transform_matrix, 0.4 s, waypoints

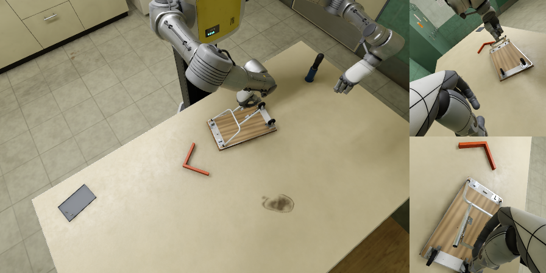R 415 -8 927, 15 59 -80, -34 -73 -60, 0, tips 19 44 122, 20 56 123, 7 49 68, -11 47 60. L 608 301 999, 0 0 -100, 0 100 0, 5, tips 17 -36 122, 19 -67 124, 7 -47 80, -11 -44 71. Base. Camera 880 -543 1894, -42 23 -88, 56 83 -5
right matrix: 0.929 -0.340 0.148 0.415 -0.360 -0.727 0.585 -0.008 -0.091 -0.597 -0.797 0.927; gripper: 0.000; thumb: 0.019 0.044 0.122; index: 0.020 0.056 0.123; middle: 0.007 0.049 0.068; ring: -0.011 0.047 0.060
left matrix: -1.000 -0.002 0.002 0.608 -0.002 1.000 0.005 0.301 -0.002 0.005 -1.000 0.999; gripper: 0.005; thumb: 0.017 -0.036 0.122; index: 0.019 -0.067 0.124; middle: 0.007 -0.047 0.080; ring: -0.011 -0.044 0.071
base: 0.000 0.000 0.000

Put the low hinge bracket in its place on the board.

right matrix: 0.918 -0.383 0.104 0.423 -0.391 -0.829 0.399 0.024 -0.066 -0.407 -0.911 0.877; thumb: 0.017 0.048 0.121; index: 0.020 0.053 0.121; middle: 0.007 0.048 0.068; ring: -0.011 0.046 0.062
left matrix: -1.000 -0.002 0.002 0.608 -0.002 1.000 0.004 0.301 -0.002 0.004 -1.000 0.998; gripper: 0.004; thumb: 0.017 -0.035 0.122; middle: 0.006 -0.047 0.079; ring: -0.011 -0.044 0.070
base: 0.000 -0.001 0.000
